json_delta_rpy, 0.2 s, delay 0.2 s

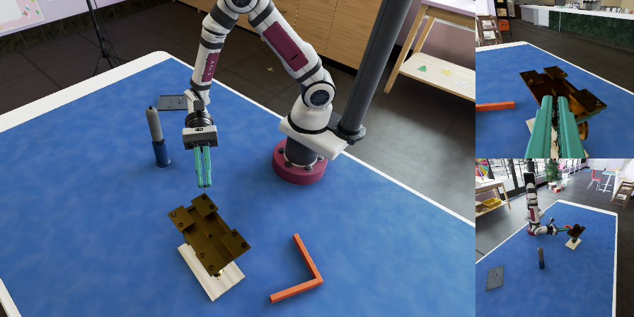R 358 -42 195, 61 76 -25, 77 -63 -5, 6. Camera 628 296 724, -51 -46 -73, -68 73 2

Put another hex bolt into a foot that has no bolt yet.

{"arm": {"position": {"x": 3.0, "y": 7.6, "z": -1.4}, "rotation": {"roll": 0.8, "pitch": -0.4, "yaw": 0.4}, "grip": 0.00}}
